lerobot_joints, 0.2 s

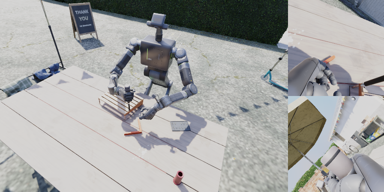R joints 56 13 -46 63 142 -43 -5, 577 78 297, -39 91 13, 91 36 19, 0, tips 36 62 104, 19 35 73, 5 35 74, -9 29 70, -21 29 70. L joints 50 34 -40 80 76 -59 54, 590 114 125, -16 -83 -54, -93 -6 37, 5, tips 18 -32 107, 18 -61 108, 6 -43 74, -10 -40 66, -22 -39 60. Torso joints 272. Base. Camera 1292 431 948, -70 -29 -65, -42 90 5
{"right_j1.pos": 56.4, "right_j2.pos": 12.9, "right_j3.pos": -45.6, "right_j4.pos": 63.2, "right_j5.pos": 142.2, "right_j6.pos": -43.2, "right_j7.pos": -5.4, "right_grip.pos": 0, "right_thumb_x.pos": 35.7, "right_thumb_y.pos": 61.6, "right_thumb_z.pos": 104.4, "right_index_x.pos": 19.4, "right_index_y.pos": 34.6, "right_index_z.pos": 72.7, "right_middle_x.pos": 5.4, "right_middle_y.pos": 35.2, "right_middle_z.pos": 73.5, "right_ring_x.pos": -8.8, "right_ring_y.pos": 28.9, "right_ring_z.pos": 69.8, "right_little_x.pos": -20.7, "right_little_y.pos": 29.2, "right_little_z.pos": 70.0, "left_j1.pos": 50.1, "left_j2.pos": 33.8, "left_j3.pos": -40.5, "left_j4.pos": 79.9, "left_j5.pos": 76.4, "left_j6.pos": -58.8, "left_j7.pos": 54.0, "left_grip.pos": 5, "left_thumb_x.pos": 17.6, "left_thumb_y.pos": -32.4, "left_thumb_z.pos": 106.8, "left_index_x.pos": 17.9, "left_index_y.pos": -61.3, "left_index_z.pos": 107.7, "left_middle_x.pos": 5.9, "left_middle_y.pos": -43.5, "left_middle_z.pos": 74.2, "left_ring_x.pos": -10.1, "left_ring_y.pos": -40.2, "left_ring_z.pos": 65.9, "left_little_x.pos": -21.6, "left_little_y.pos": -38.7, "left_little_z.pos": 59.6, "t1.pos": 272.1, "forward.pos": 0.0, "left.pos": 0.0, "turn_left.pos": 0.0}

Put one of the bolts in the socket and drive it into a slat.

{"right_j1.pos": 55.7, "right_j2.pos": 12.8, "right_j3.pos": -43.5, "right_j4.pos": 61.2, "right_j5.pos": 139.1, "right_j6.pos": -45.9, "right_j7.pos": -5.7, "right_grip.pos": 0, "right_thumb_x.pos": 33.8, "right_thumb_y.pos": 73.0, "right_thumb_z.pos": 97.5, "right_index_x.pos": 20.7, "right_index_y.pos": 45.1, "right_index_z.pos": 54.1, "right_middle_x.pos": 4.6, "right_middle_y.pos": 40.2, "right_middle_z.pos": 50.6, "right_ring_x.pos": -10.9, "right_ring_y.pos": 41.6, "right_ring_z.pos": 46.3, "right_little_x.pos": -22.2, "right_little_y.pos": 38.4, "right_little_z.pos": 45.4, "left_j1.pos": 54.6, "left_j2.pos": 30.0, "left_j3.pos": -43.5, "left_j4.pos": 76.6, "left_j5.pos": 71.9, "left_j6.pos": -61.1, "left_j7.pos": 57.0, "left_grip.pos": 5, "left_thumb_x.pos": 17.6, "left_thumb_y.pos": -32.9, "left_thumb_z.pos": 106.7, "left_index_x.pos": 17.6, "left_index_y.pos": -61.6, "left_index_z.pos": 108.1, "left_middle_x.pos": 5.7, "left_middle_y.pos": -43.6, "left_middle_z.pos": 74.5, "left_ring_x.pos": -10.1, "left_ring_y.pos": -39.6, "left_ring_z.pos": 65.2, "left_little_x.pos": -21.5, "left_little_y.pos": -38.7, "left_little_z.pos": 59.6, "t1.pos": 271.1, "forward.pos": -0.1, "left.pos": 0.0, "turn_left.pos": 0.0}
